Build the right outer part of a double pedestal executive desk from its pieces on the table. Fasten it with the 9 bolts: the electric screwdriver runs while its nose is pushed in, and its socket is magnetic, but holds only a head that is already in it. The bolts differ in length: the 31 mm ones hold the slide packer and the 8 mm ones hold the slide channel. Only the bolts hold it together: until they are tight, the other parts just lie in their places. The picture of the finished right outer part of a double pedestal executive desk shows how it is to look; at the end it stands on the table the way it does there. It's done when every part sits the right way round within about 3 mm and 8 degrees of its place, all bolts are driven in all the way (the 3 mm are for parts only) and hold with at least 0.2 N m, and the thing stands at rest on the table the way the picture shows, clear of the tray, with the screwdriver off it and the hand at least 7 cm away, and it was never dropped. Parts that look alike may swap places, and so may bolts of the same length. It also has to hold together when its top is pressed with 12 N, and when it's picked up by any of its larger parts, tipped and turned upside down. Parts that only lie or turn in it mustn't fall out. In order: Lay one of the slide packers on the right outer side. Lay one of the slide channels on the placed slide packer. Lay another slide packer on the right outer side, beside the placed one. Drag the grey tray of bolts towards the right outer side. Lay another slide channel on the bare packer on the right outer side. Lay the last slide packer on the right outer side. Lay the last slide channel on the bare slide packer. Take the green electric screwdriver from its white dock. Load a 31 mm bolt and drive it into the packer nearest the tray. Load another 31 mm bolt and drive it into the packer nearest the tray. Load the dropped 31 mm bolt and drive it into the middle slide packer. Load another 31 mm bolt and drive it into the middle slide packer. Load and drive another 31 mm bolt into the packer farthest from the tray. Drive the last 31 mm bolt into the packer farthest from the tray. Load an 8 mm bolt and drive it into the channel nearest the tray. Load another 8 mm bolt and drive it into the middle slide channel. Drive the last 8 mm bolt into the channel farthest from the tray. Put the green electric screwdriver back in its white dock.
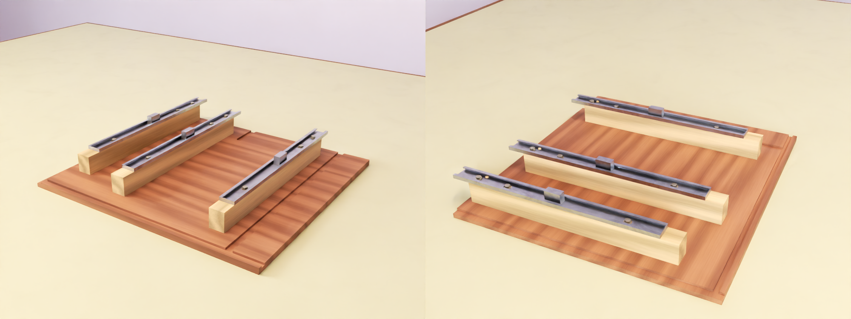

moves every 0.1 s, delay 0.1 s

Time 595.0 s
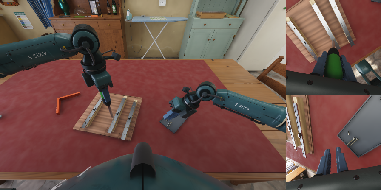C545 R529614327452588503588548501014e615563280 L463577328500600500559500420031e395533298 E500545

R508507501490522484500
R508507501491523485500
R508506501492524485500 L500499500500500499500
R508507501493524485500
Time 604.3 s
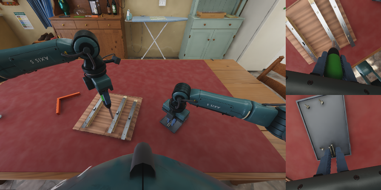C545 R536626328500600501572501430014e603566292 L463581328501600500559499420031e394535298 E500545

hold
hold
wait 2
L500501500
L500504500
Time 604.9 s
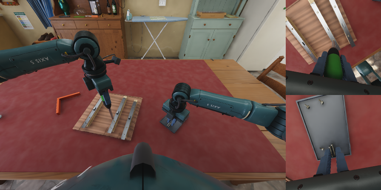C545 R536626328500600501572501430014e603566292 L463581328501600500559499420031e394535298 E500545

L500505499
L500505499
L500506500
L500506500
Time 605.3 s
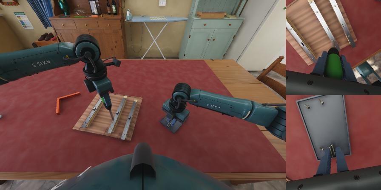C545 R536626328500600501572501430014e603566292 L463584328501600500559499420031e394537297 E500545

L500506500
L500505500
L500505500
L500506500
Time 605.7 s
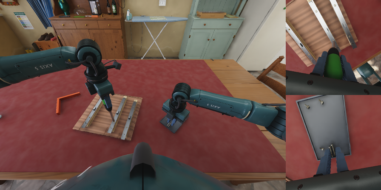C545 R536626328500600501572501430014e603566292 L463587328501600500559499420031e394538297 E500545

L500506500
L500507500
hold
hold
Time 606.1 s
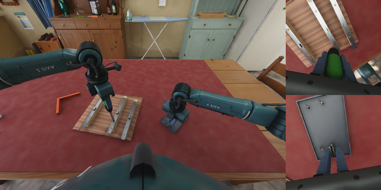C545 R536626328500600501572501430014e603566292 L463588328501600500559499419031e394538298 E500545

hold
hold
Le502522500
L500505500
